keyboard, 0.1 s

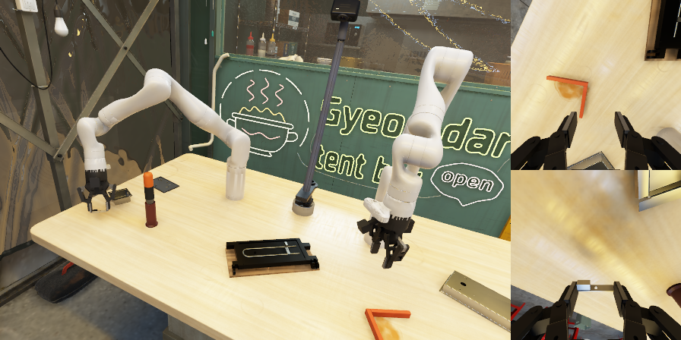R -562 659 988, 11 94 -32, 94 1 34, 51. L 397 524 644, 0 100 0, -19 0 98, 54. Camera 1484, 3 42 91, 100 -8 0

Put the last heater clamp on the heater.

R> d14 r17 s7 i2 j1 x10
